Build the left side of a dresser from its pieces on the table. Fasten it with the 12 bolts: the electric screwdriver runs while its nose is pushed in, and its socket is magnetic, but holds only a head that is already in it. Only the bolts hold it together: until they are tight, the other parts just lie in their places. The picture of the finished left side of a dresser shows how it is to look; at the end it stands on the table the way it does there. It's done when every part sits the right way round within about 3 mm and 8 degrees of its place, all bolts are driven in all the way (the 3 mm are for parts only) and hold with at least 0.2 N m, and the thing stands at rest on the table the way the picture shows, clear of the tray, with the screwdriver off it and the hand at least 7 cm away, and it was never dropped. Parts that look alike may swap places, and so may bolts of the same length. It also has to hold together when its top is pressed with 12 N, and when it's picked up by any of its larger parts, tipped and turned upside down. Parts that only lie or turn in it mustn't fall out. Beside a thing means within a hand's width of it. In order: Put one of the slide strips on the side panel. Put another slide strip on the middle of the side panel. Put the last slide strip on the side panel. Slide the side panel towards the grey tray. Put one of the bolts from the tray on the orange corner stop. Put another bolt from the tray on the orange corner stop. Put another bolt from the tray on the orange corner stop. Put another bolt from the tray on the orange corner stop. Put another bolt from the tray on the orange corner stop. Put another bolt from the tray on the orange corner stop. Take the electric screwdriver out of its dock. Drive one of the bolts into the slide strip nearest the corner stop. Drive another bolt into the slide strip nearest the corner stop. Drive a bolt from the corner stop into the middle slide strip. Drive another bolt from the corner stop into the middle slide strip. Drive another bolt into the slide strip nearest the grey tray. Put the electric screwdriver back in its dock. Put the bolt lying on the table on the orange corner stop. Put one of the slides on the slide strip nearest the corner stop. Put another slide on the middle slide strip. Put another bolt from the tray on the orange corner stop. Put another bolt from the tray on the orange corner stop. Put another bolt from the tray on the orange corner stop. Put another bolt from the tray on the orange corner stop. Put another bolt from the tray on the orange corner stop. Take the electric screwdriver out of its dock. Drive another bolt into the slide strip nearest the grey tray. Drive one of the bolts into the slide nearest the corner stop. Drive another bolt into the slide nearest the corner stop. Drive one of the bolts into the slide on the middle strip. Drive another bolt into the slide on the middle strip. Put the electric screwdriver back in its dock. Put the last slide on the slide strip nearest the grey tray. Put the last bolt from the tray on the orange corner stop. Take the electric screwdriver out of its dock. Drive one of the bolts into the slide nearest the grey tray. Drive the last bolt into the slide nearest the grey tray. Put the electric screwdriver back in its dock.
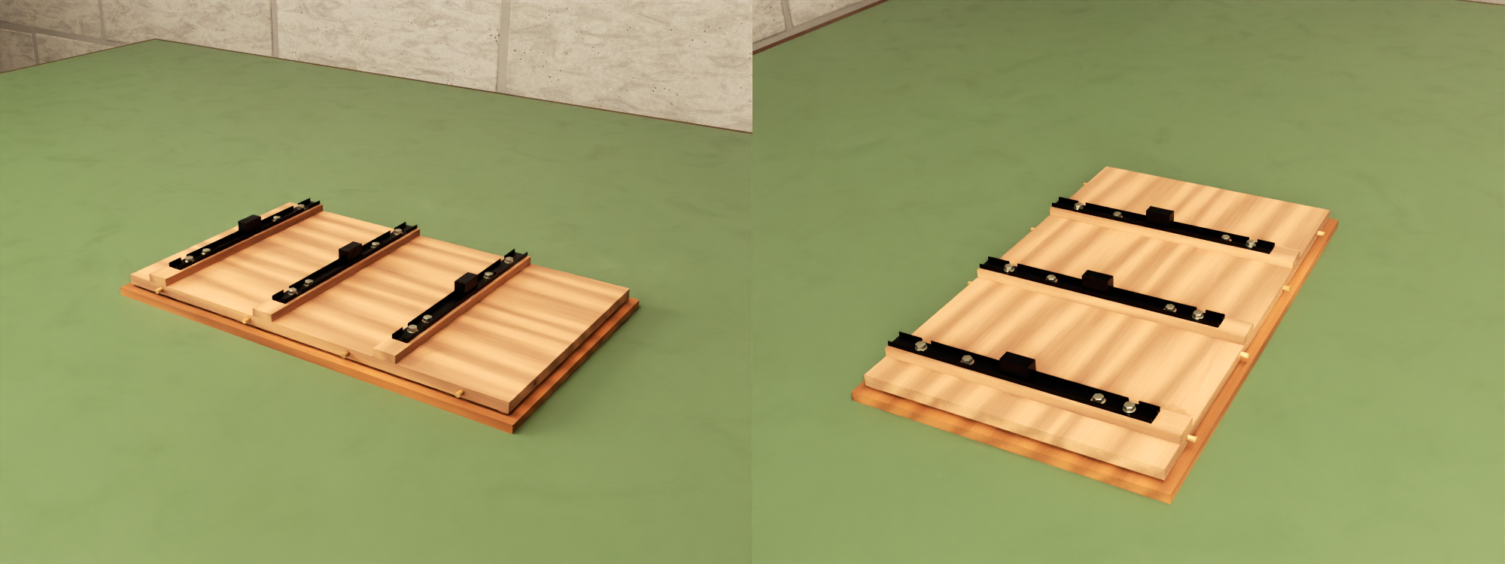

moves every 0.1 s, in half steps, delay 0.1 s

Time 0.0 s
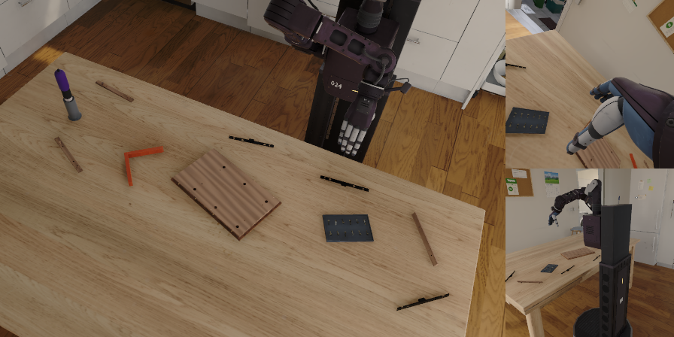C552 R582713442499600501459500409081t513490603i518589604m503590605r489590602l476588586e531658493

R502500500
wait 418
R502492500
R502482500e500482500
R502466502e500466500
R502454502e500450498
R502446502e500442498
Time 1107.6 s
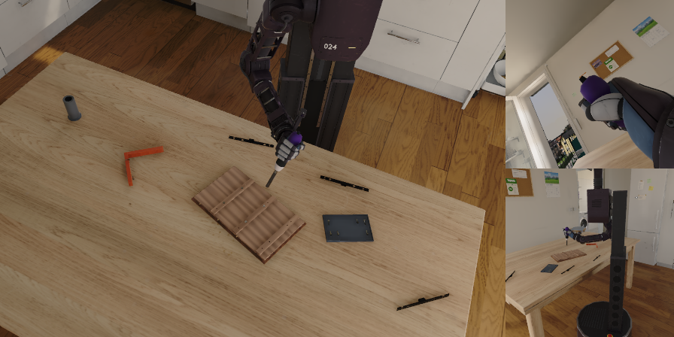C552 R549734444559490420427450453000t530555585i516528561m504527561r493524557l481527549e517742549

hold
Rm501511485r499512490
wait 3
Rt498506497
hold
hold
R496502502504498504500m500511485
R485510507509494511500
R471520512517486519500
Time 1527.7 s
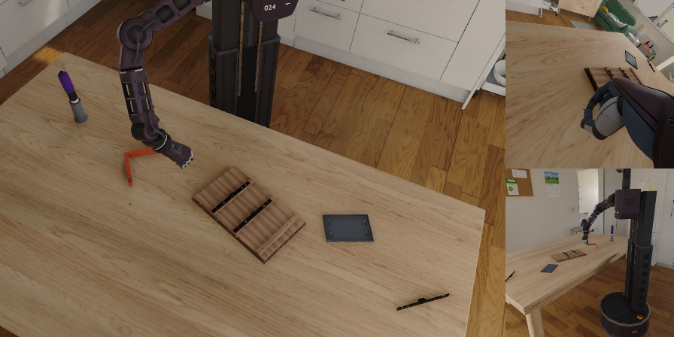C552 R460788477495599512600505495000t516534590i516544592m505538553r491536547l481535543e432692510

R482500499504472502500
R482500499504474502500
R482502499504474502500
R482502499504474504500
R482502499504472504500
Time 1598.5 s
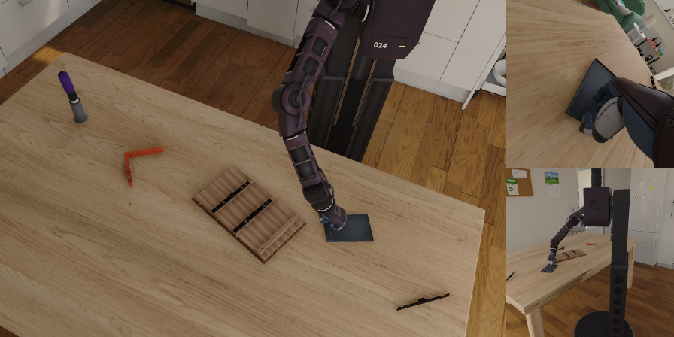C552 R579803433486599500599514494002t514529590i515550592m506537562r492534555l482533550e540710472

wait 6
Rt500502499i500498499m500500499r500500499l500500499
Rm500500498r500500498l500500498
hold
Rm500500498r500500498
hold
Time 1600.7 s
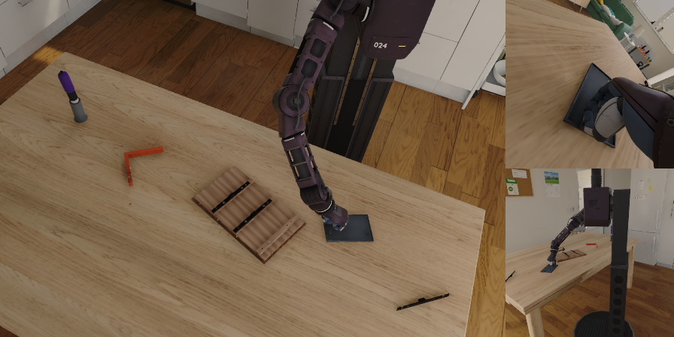C552 R582804433497600499600503494000t515531590i516547591m506536560r492534554l482533548e540714474

R508502501m499501501r500500501
Rr500500501l500500501
Rm500501501
hold
Ri499502501
hold
Rt500505500i500497501
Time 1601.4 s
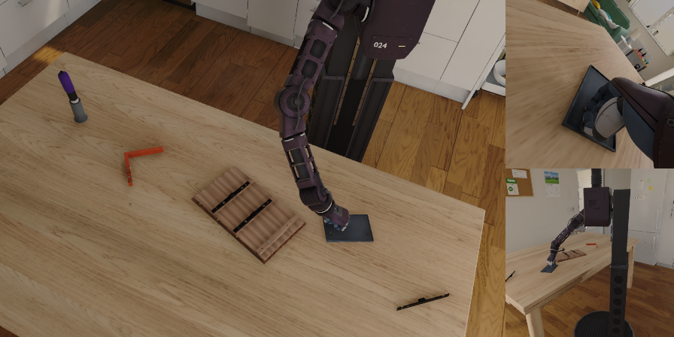C552 R584804433500600500600500494000t514531590i516547591m506537562r492534555l482533550e541716475

Ri500496501
hold
Rt500499500i500500499
Rt501502498i501498498m500500499r500500499l500500499
Rt501504497i501496497m500500497r500500497l500500498
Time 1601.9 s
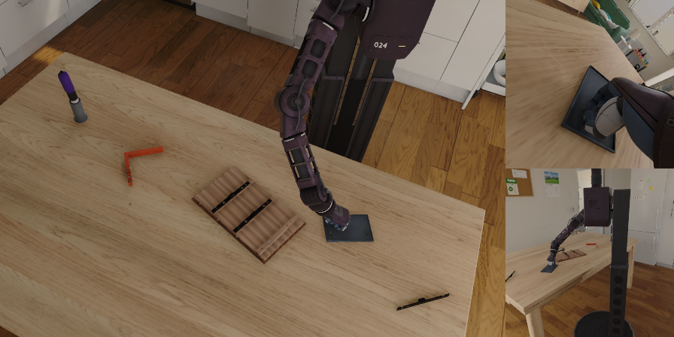C552 R584804433500600500600500494000t514534591i516545591m506537562r492534555l482533550e541715475

Ri501497499
Rm500500497l501500498
Ri500496499m500500497r500500498l501500498
Rt500505498i500495498r500500498
Rt501506497m500500497r500500498l500500498
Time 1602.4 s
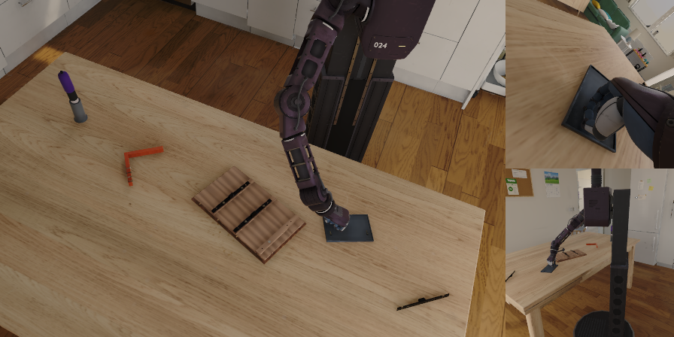C552 R584804433500600500600500494000t515534590i516545591m506537558r492534552l483533547e541716475

Rr500500498l500500498
Rt501503499i501497499m500500498r500500498
R500500502r500501499l500501499
R500496502
R502490502i500497498
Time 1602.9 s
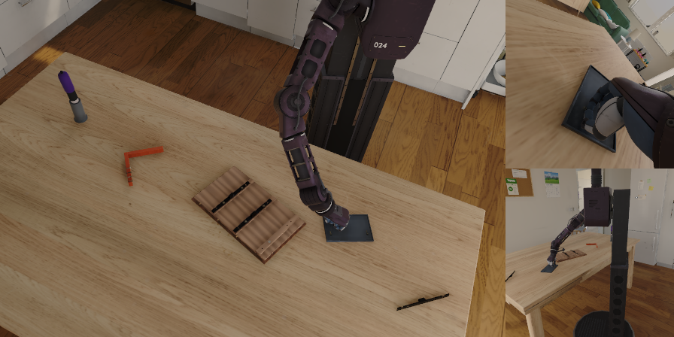C552 R584804433499600500600501494000t515534590i516545591m506537555r492534550l482533545e541715475

R502486500
R502486500t500504498i500495497r500501499l500501499
Rt500505498m500501499
Rm500501498r500501498
Rl500501499
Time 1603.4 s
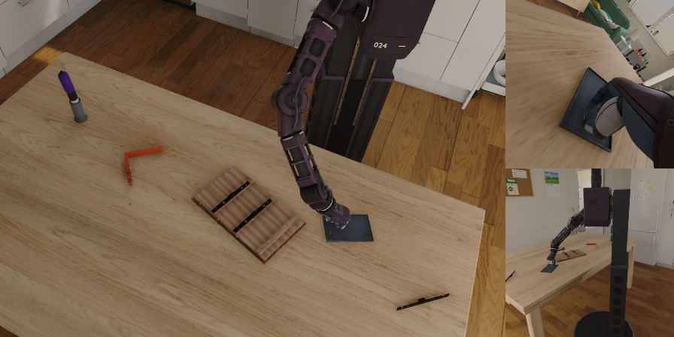C552 R584802433499600500600501494000t515534590i516545591m506537555r492536549l482535544e539714475

hold
hold
hold
hold
Rt500504498
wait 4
R502496500
R502486502
R502474502
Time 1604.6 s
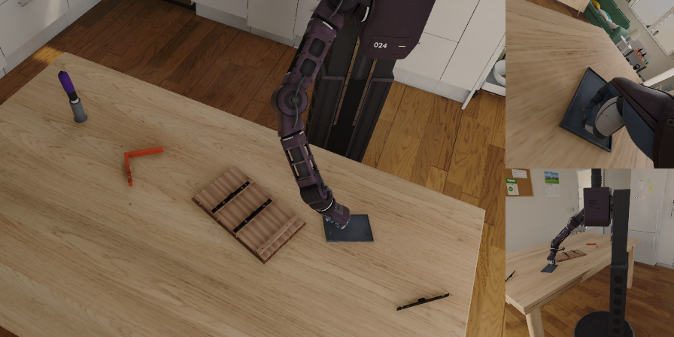C552 R584802433499600500600501494000t515535590i516545591m506538553r492536548l482535543e539714475

R502456502
R500446502
R500444502
R500452502
R500462502
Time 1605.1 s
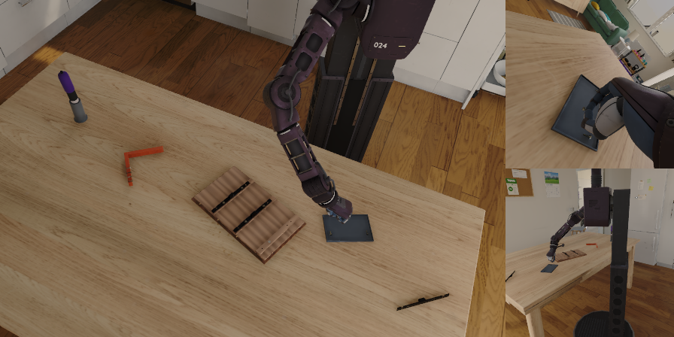C552 R583792433499600499600501494000t515535590i516545591m506538553r492536548l482535543e532706473

R502470502
R502484502
hold
R502498502
hold
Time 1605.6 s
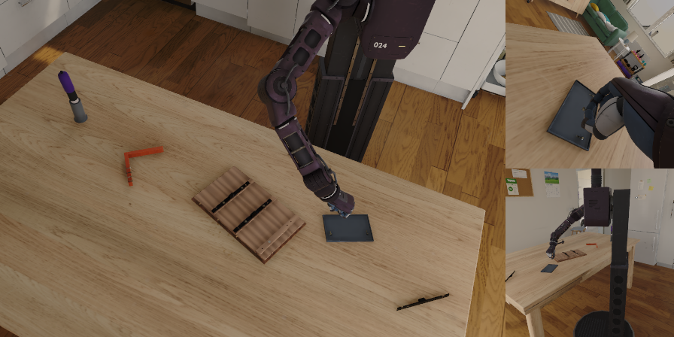C552 R583786433499600499600501494000t515535590i516545591m506538553r492536548l482535543e529701473

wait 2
B500499499
Ri501495497 B500494496
B500487491
B500478485
B499469480
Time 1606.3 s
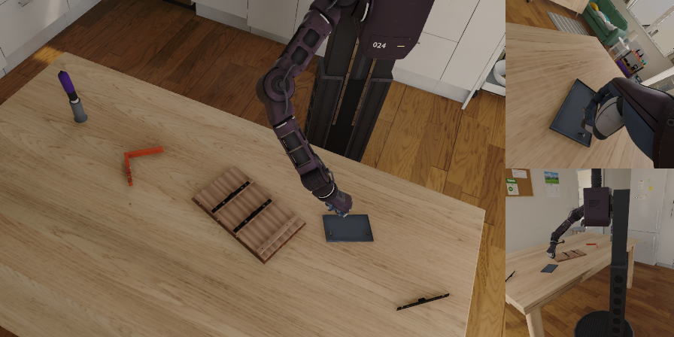C552 R580786434499600500600501493000t515535590i516545591m506538553r492536548l482535543e526701474

B499461475
B498454470
B498448465
B497444462
B497440460
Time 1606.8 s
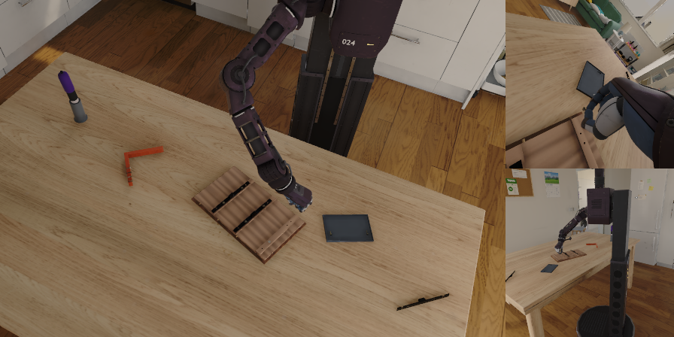C552 R548786438499600500599501483000t515535590i516545591m506538553r492536548l482535543e499701483

B497437459
B498437458
B497437458
B497438459
B497441461
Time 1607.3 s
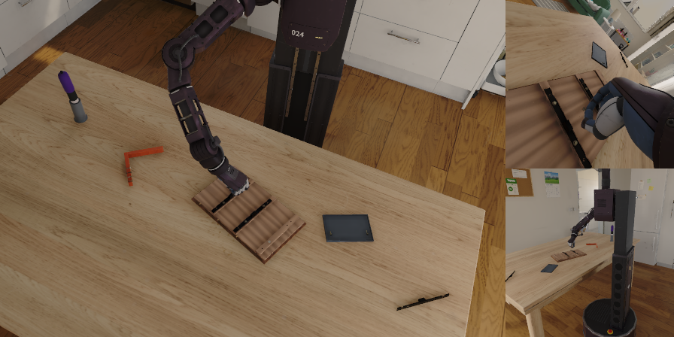C552 R500787452499600500595501469000t515535590i516545591m506538553r492536548l482535543e458701503

B498445463
B498451466
B499456471
B499463475
B499472481
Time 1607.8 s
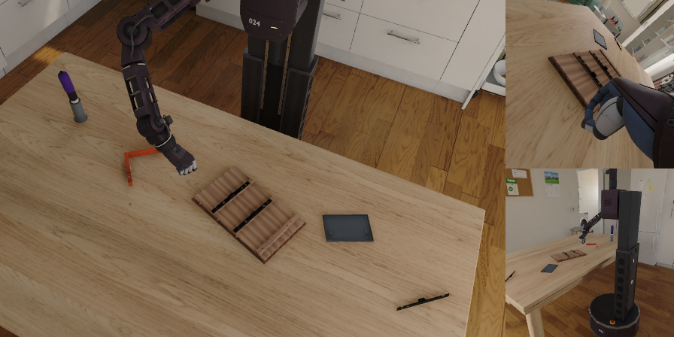C552 R464786467499600500591500458000t515535590i516545591m506538553r492536548l482535543e426701525

B499480487
B500488493
hold
hold
hold
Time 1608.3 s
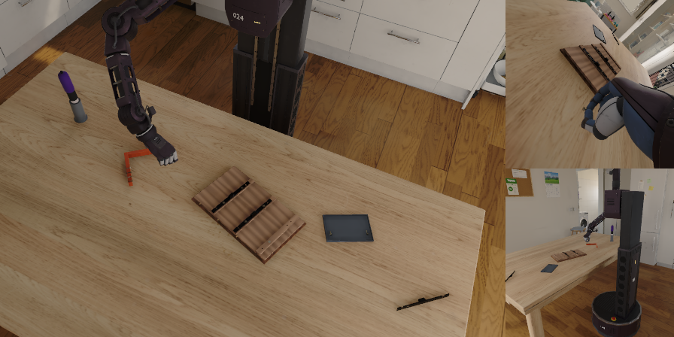C552 R449786476499600500588500453000t515535590i516545591m506538553r492536548l482535543e416701533

hold
hold
hold
hold
hold
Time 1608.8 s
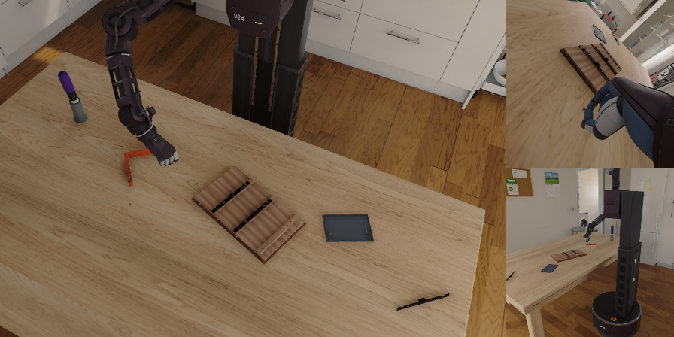C552 R449786476499600500588501453000t515535590i516545591m506538553r492536548l482535543e416701533

hold
hold
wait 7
R490500503500508500500
R473504506498518498500
R451508510496532494500
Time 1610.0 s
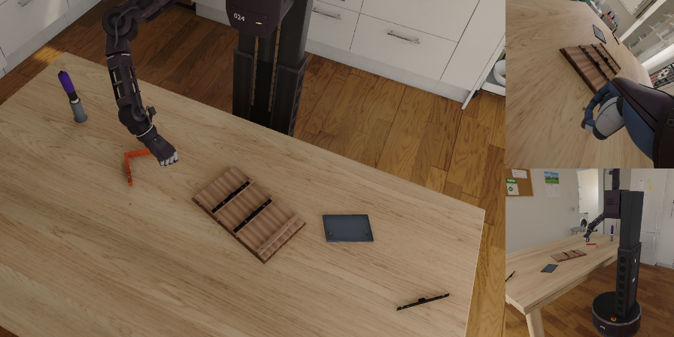C552 R449786476499600500588501452000t515535590i516545591m506538553r492536548l482535543e416701534

R435510515492544493500
R420512518492554493500
R414512518490558493500
R414512518490556493500
R420510518490554495500
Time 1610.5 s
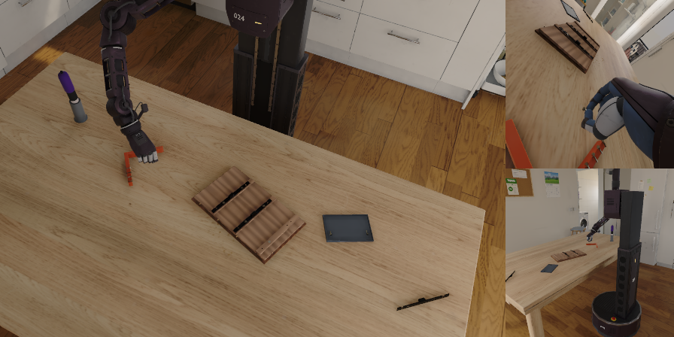C552 R433789479504600494564493424000t515535590i516545591m506538553r492536548l482535543e412704546

R431508517490548495500
R439508513492542497500
R453516508494530498500
R474526504496518500500
R492532501498508500500
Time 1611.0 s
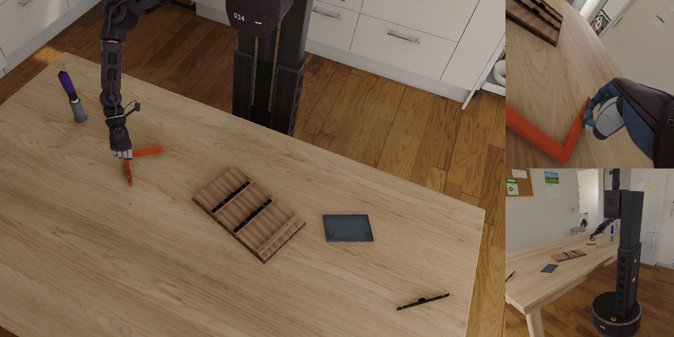C552 R416792482504599486531486406000t515535590i516545591m506538553r492536548l482535543e412708557

R500528500
R502518500
hold
R502500500
hold
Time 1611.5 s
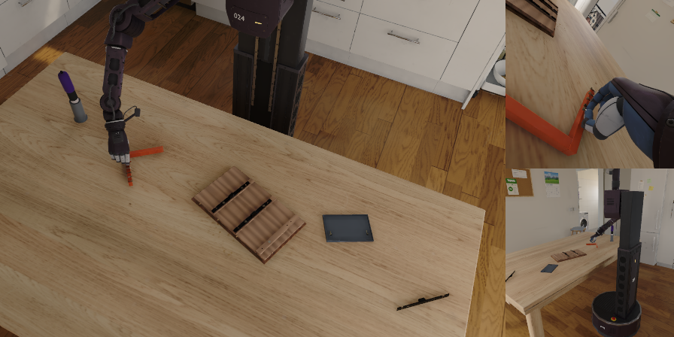C552 R414797482504599485528485405000t515535590i516545591m506538553r492536548l482535543e415713557

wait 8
R502500500
R502504498
R500506498500502502500
R500508498t500503498
R500508500
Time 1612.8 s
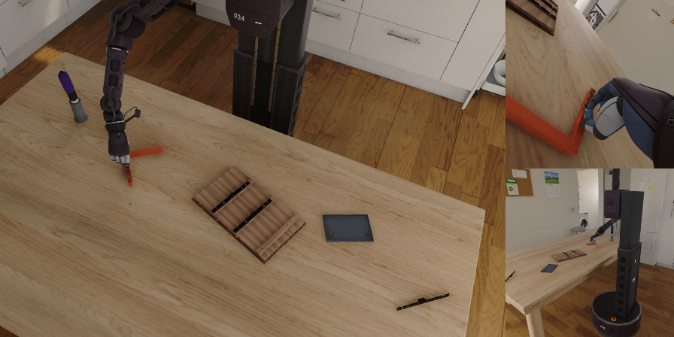C552 R414798482503599485527485405000t515535590i516545591m506538553r492536548l482535543e416714556

R502508500
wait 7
R502500500
hold
hold
R502500500
hold
R502502500
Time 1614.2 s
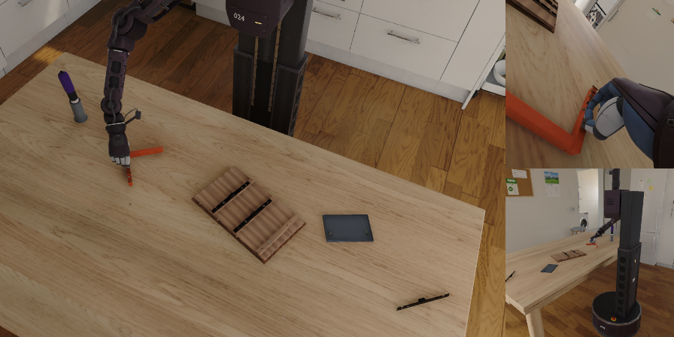C552 R414800482503599485527485405000t514534590i516544591m506538553r492536548l482535543e417715556

R502502500
R500502500
R498502498
hold
R496500498
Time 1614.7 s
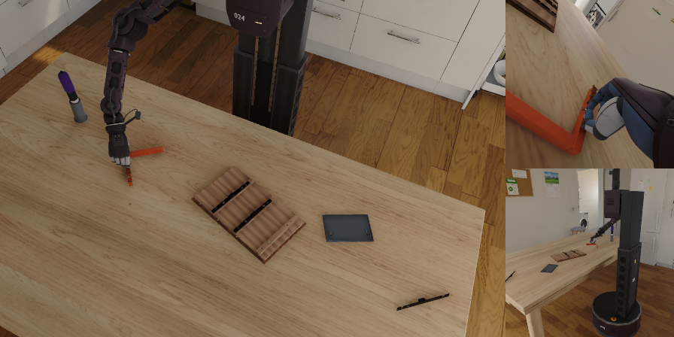C552 R414800481503599485527485405000t515534590i516544591m506538553r492536548l482535543e417716555

Rt500504499
hold
Rt500503499
Rm500500501l500499500
Ri501496497r500500501l500499501
